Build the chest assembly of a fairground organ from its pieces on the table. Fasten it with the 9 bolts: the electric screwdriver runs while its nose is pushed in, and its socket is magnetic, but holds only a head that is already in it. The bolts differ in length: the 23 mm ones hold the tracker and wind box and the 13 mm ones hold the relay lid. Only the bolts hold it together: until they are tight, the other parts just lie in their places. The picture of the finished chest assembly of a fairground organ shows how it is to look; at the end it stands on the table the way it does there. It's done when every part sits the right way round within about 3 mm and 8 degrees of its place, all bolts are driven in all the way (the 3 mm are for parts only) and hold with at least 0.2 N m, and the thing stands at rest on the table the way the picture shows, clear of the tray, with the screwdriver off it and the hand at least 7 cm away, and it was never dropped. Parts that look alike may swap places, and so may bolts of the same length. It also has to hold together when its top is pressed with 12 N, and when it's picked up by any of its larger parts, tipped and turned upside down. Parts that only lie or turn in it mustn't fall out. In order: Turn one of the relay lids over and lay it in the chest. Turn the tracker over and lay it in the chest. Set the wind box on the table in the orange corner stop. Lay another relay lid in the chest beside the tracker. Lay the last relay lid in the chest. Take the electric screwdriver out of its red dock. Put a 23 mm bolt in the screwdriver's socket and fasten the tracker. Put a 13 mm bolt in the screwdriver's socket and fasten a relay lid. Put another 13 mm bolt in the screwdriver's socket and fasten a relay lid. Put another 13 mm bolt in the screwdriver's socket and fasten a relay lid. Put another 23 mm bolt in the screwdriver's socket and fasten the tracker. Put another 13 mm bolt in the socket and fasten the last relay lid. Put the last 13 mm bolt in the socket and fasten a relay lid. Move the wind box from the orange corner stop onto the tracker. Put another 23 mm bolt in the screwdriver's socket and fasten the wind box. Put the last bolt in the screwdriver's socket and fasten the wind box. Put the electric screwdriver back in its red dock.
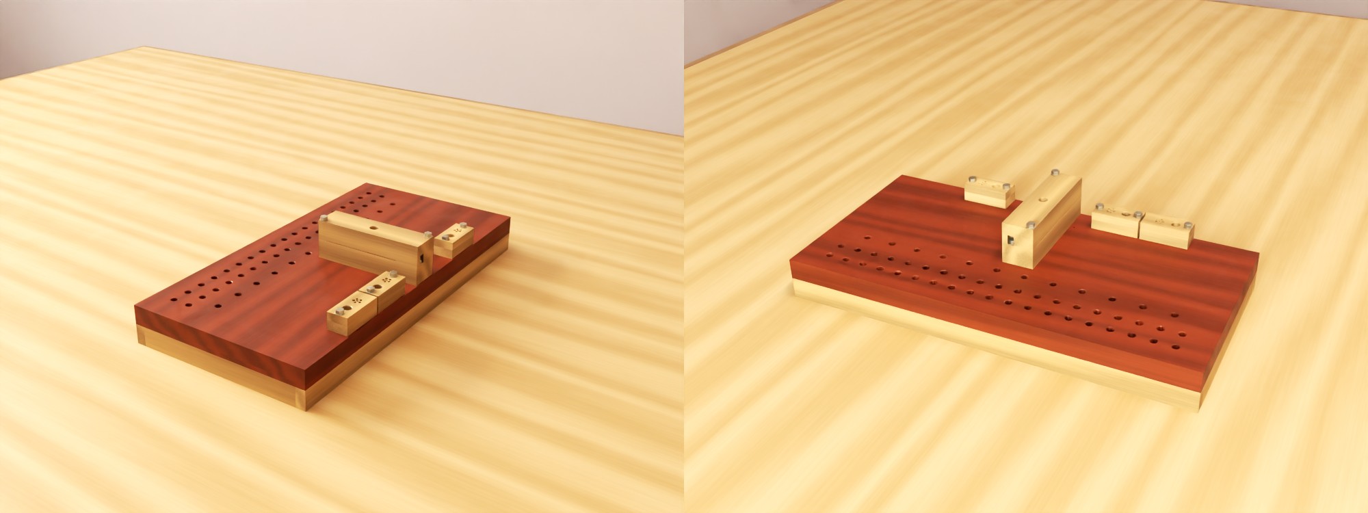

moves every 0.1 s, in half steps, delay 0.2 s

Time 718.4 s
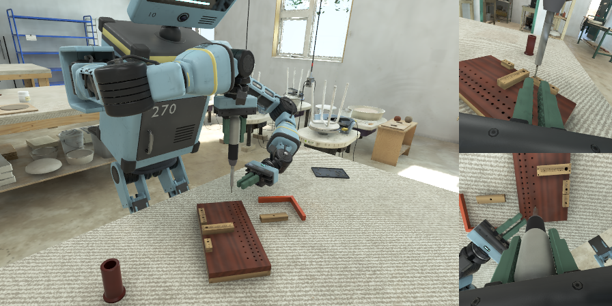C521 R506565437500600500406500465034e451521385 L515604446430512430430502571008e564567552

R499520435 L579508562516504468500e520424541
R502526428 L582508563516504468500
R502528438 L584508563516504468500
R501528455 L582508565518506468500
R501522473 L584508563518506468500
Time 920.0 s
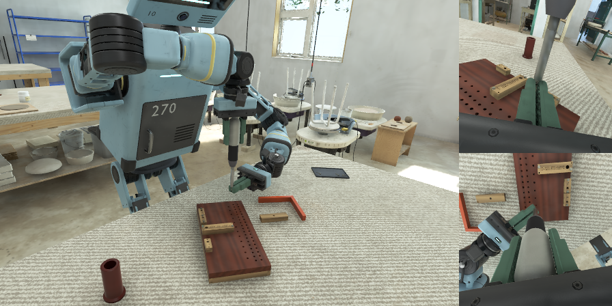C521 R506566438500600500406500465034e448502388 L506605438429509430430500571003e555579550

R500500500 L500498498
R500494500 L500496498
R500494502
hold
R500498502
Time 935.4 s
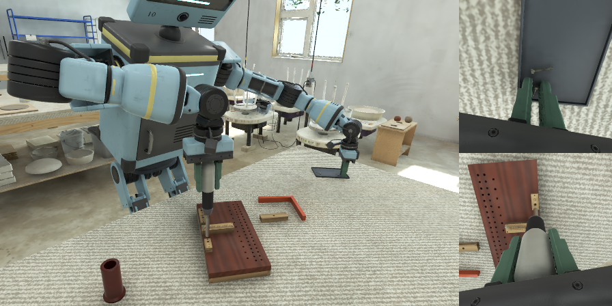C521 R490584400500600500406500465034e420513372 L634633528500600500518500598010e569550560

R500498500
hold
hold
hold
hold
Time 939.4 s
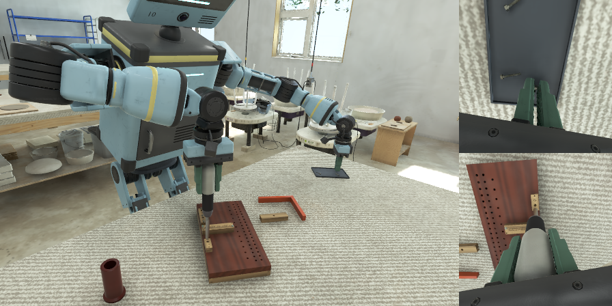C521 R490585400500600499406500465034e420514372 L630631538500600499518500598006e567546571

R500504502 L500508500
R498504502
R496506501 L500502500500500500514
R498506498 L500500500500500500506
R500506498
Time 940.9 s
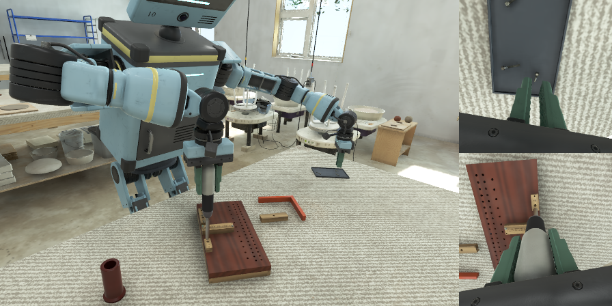C521 R490586400500600499406500465034e420514372 L632625538500600500518500598012e567545572

hold
R500506500
R500506498
hold
hold
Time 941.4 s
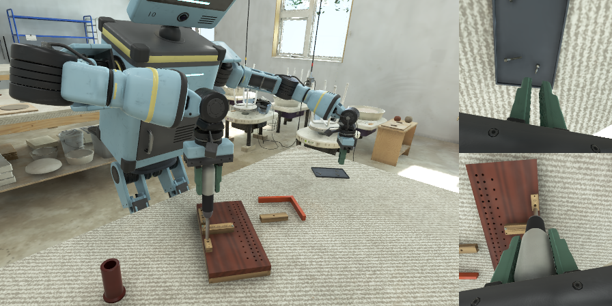C521 R490586400500600499406500465034e420514372 L633622538500600500518500598012e568544571

R500506500
hold
hold
hold
hold
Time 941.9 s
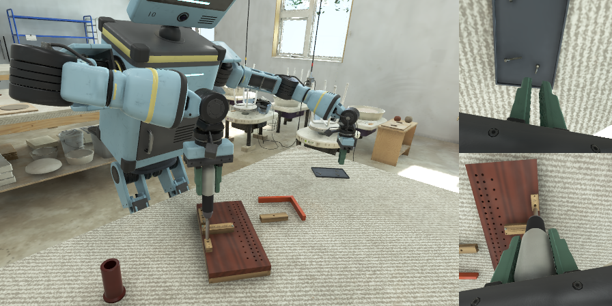C521 R490586400500600500406500465034e420514372 L633622538500600500518500598012e568544571

hold
R500506500
hold
R498506500
hold
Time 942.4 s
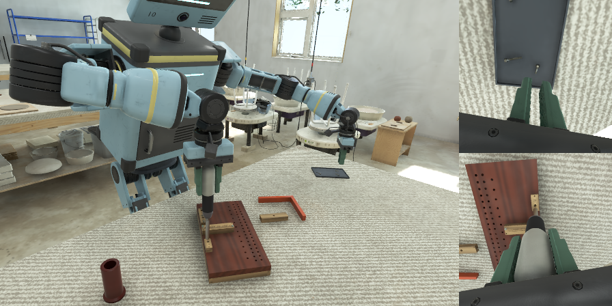C521 R490586400500600500406500465034e420514372 L633622538500600500518500598012e568544571

R500506500
R500506500
hold
hold
R500508500
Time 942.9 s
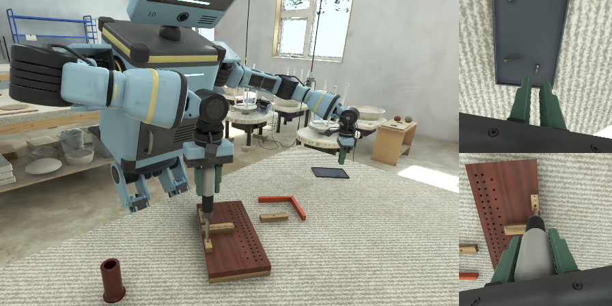C521 R490586400500600499406500465034e420515372 L633622538500600500518500598012e568544571

hold
hold
hold
hold
hold
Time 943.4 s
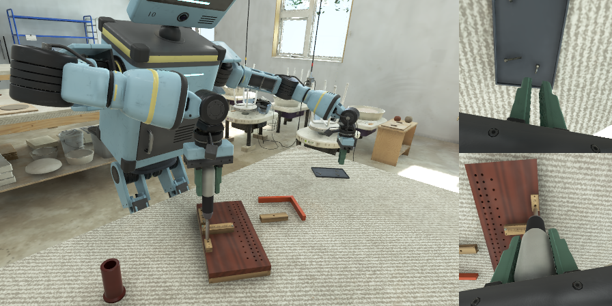C521 R490587400500600499406500465034e420515372 L633622538500600500518500598012e568544571

hold
hold
hold
R498506500
hold
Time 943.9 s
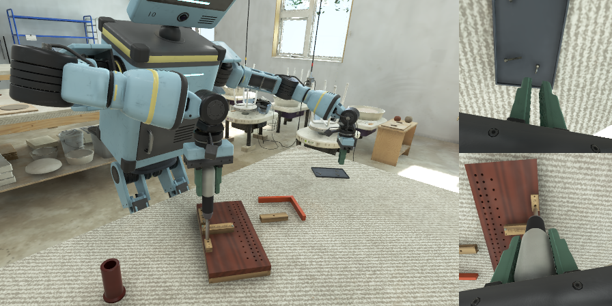C521 R490587400500600499406500465034e420515372 L633622538500600500518500598012e568544571

hold
R500506500
hold
hold
hold
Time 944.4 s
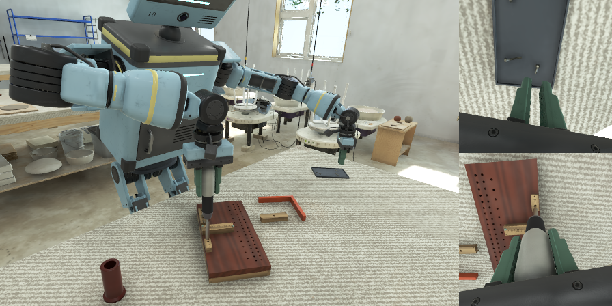C521 R490587400500600499406500465034e420515372 L633622538500600500518500598012e568544571

hold
hold
hold
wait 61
R496504499502500498500 L500506498500500500503
R491502498504500491500 L500518498
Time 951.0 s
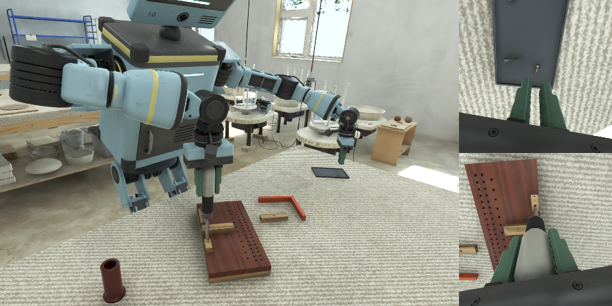C521 R490587400500600499406500465034e420515372 L633622538500600500518500598012e568544571

R480502494507500484500 L500530498500502500495
R471504489511500475500 L498538500500504500500
R465506488513500471500 L498538500
R465506488512500469500 L498530500
R466508490512500469500 L502520500
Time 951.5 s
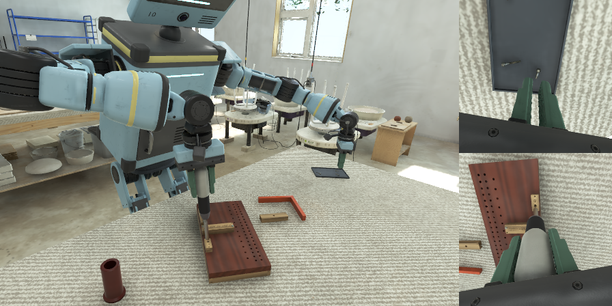C521 R486587399511599504407512465034e409517370 L633628538500600500519501598010e568546569

R467510490511500471500 L502514500
R474506491510500478500
R485500495507500484500
R494492499505500493500 L500502502500500500490
R500486500
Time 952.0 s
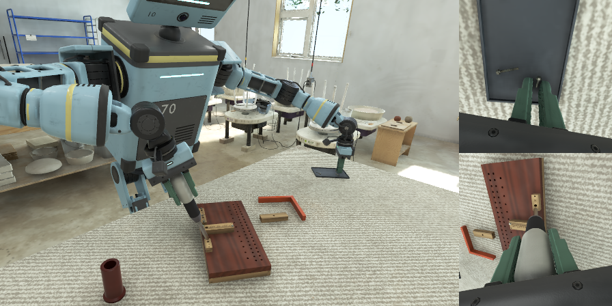C521 R477589395536592513414539467034e383524372 L633633538500600500519500598010e568549567

R500488498
R500494498500500498500e498492500
hold
hold
hold
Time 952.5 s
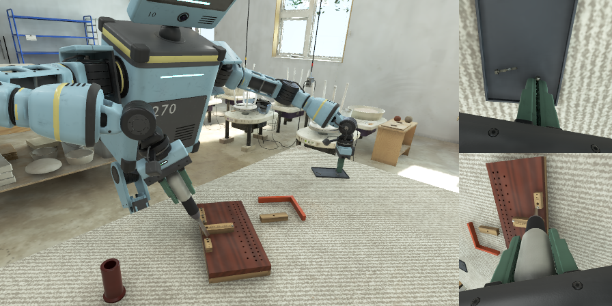C521 R476587395539591515415542468034e380523372 L633633538500600500519500598002e568549567

hold
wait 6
L500500500
L500492500
L497478496
L490464492496498503500
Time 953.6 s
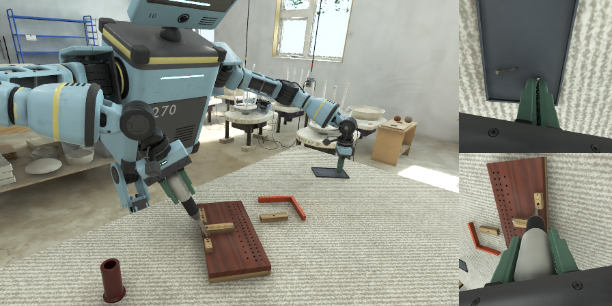C521 R476587395540591515415542468034e380523372 L633633538500600500519500598002e568549568

L473454479493494507500
L457450466490490512500
L440450453487486517500e494470530
L426450445484482522500
L419452438482482524500
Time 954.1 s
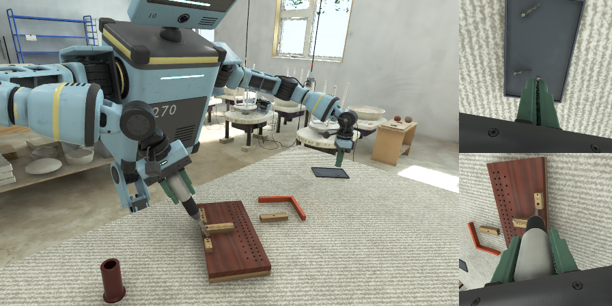C521 R476587395540591515415542468034e380523372 L626622532494600494514507599002e567542575

L414460435481482526500
L412470434481480526500
L411482430483480528500
L410488428483482530500
L410492428483482530500
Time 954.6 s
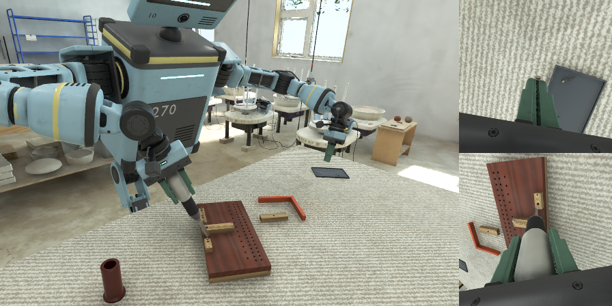C521 R476587395540591515415542468034e380523372 L606612517478595478496522597002e565539580

L409494428483482530500
L406494427486482531500
L404494425486482533500e500510492
L405494429486484533500
R500498500 L405496431486484533500
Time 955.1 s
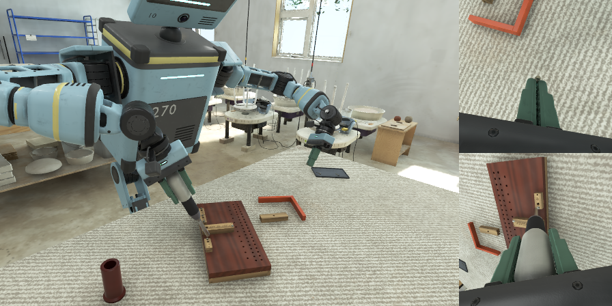C521 R476587395540591515415542468034e380523372 L582609497459582460472531591002e564541581

L405502431488486533500
R503494504 L409498428488486533500
R506488509498500502500 L410494428488488535500
R514478522497500507500 L411490432490488534500e502534469
R526464538496500511500 L409490432490490534500
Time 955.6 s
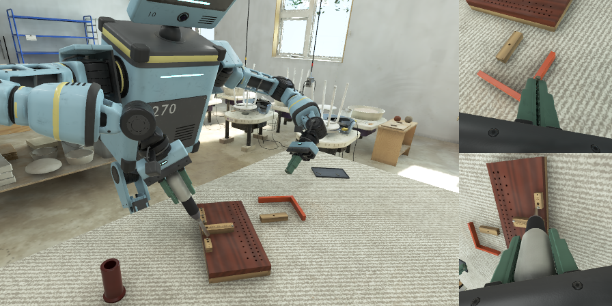C521 R477586396539591515415542468034e381522372 L554608476442559443448528581002e564550575

R533454553494500513500 L411492432490490534500
R539446564495500515500 L409494432491490536500
R542442567495500517500 L411492432490492534500
R546440568493500518500 L414490433492494534500e484560450
R548442570493498518500 L418490437492496534500
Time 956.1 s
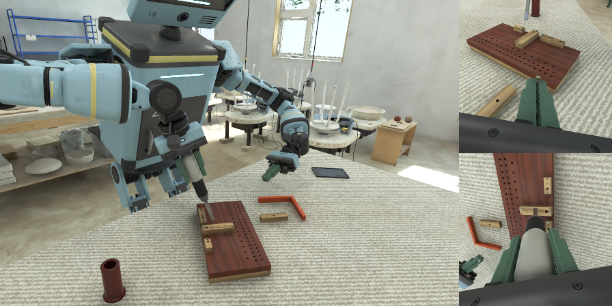C521 R483577407530595511411532467034e397515370 L532606459433535434435516574002e563560567

R548444568493498518500e610442531 L423492442494496530500
R546448568493500518500 L433492450494496524500
R546460566493502516500 L448496461497498515500
R543476563495500515500 L462502475
R540486557494500513500 L478500484500500502500
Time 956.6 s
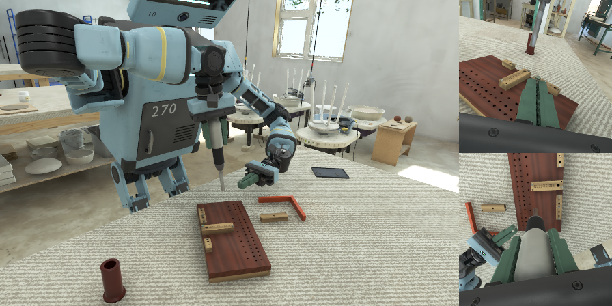C521 R496562425513599505407514465034e427501377 L511604442430511430430502571002e557576554

R530494547496500511500 L490500492
R520498531497500507500
R511500514499500504500
L498500500
R500498500
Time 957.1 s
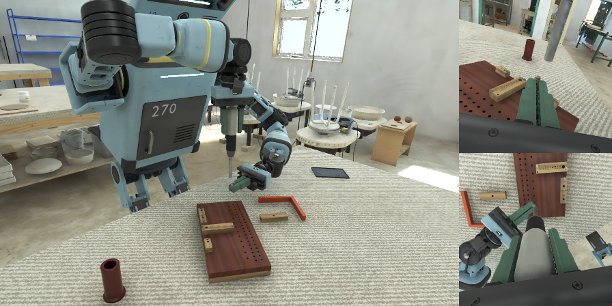C521 R505559439501600500406501465034e446496388 L506604438429508430429499571002e555579550

hold
hold
L500500500500500500509
hold
hold
hold
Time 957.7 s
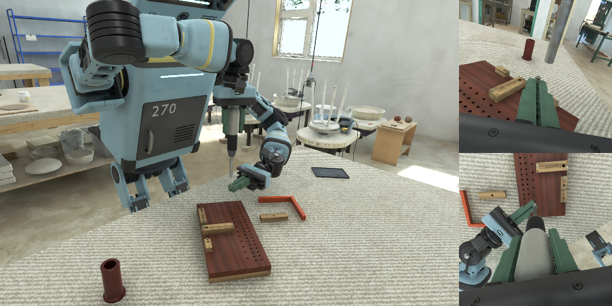C521 R505559440500600500406500465034e447496389 L505604438429508430429499571002e555579550

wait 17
R502502500
R502508498
R501512496
R501516496
R501516496
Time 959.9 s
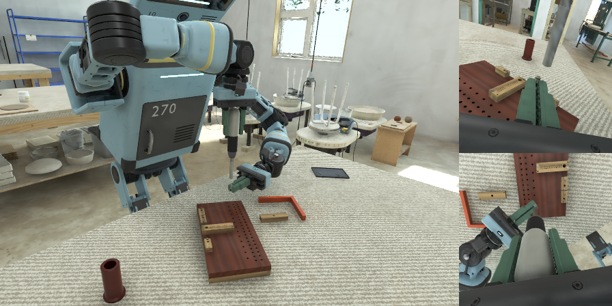C521 R506560439500600500406500465034e448497389 L505604438429508430429499571003e555579550

R502512498
R502508498
R502506500
R502504502
R502502502
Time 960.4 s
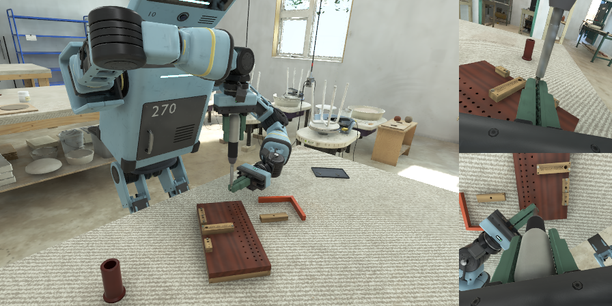C521 R506564438500600500406500465034e448499388 L505604438429508430429499571003e555579550

R498502502 L500498500
R496502501
R497502496
R501502494
R504502497 L500496500498500500509
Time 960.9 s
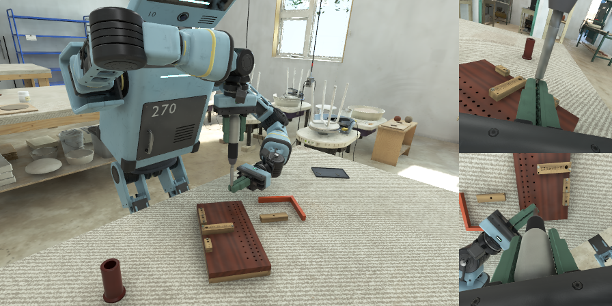C521 R506565439500600500406500465034e448499388 L505604438429509430429499571003e555579550

R507500503
R503500506e503492506
R497500507
R494500501
R497502496
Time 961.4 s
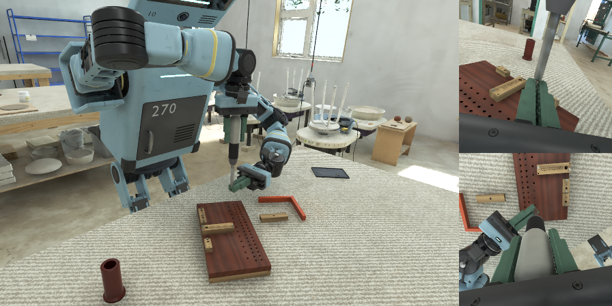C521 R507565438499600499406499465034e449499389 L506604438429508430429500571003e555579550

R499506496
R502510500
R502510502
R500510502
hold
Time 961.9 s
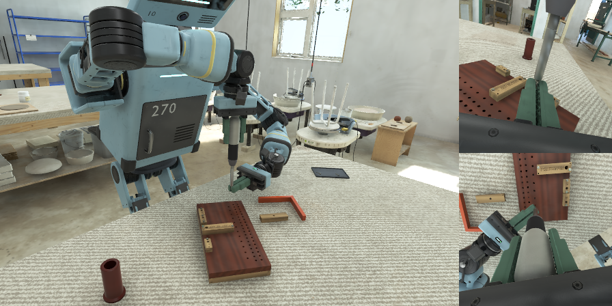C521 R506566438500600500406500465034e448499388 L506604438430509430429500571003e555579550

hold
hold
hold
R500500500 L500498500
R500494500
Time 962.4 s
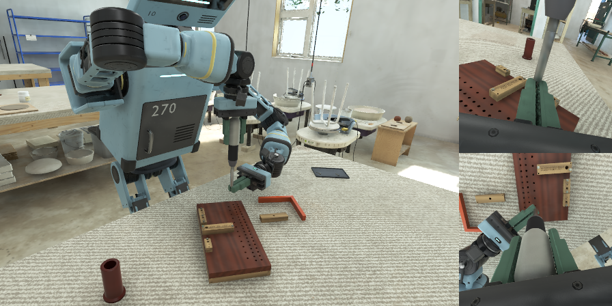C521 R506566438500600500406500465034e449499389 L505604438429509430429500571003e555579550

R500500500500500500500 L500498500500500500500
hold
hold
hold
hold
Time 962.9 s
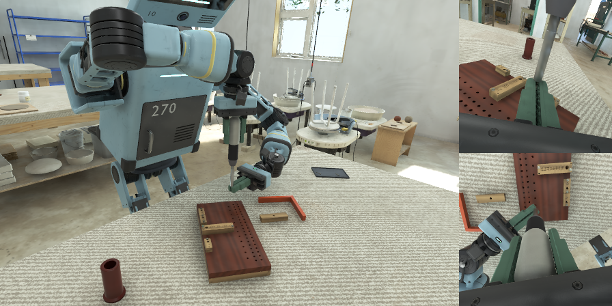C521 R506566438500600500407500464034e448499388 L506604438429509430430500571003e555579550

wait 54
L500498500498500500515
L500498500498500500511
hold
hold
L501502504
L505502507
L511502512502500498500
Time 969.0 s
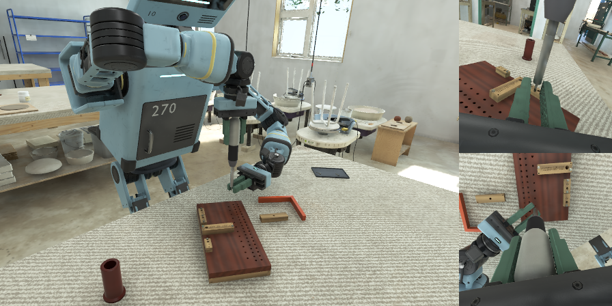C521 R506566438500600500407500465034e448499388 L506604438429508430430500571014e555579550

L520504517503500495500
R500498498 L526504517506502487539
R496498491 L531506512511502473500
R491500477 L536508505517504462500
R484502460 L539512501522506455500
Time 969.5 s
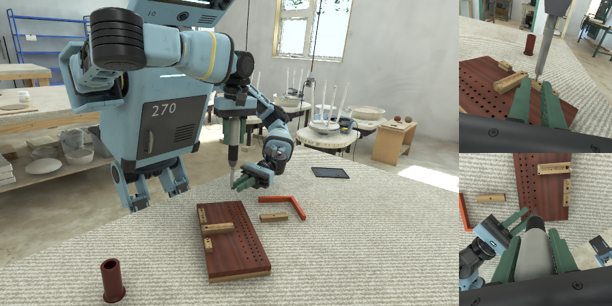C521 R506566438500600500407500464034e448499388 L509605441429514430430502571016e557576553

R479504445 L540512496523508449500
R477504433 L540512496524512446500
R474506428 L540512496526514446500
R473510426 L542510496528514446500e523404428
R473512426 L544510497530516447500
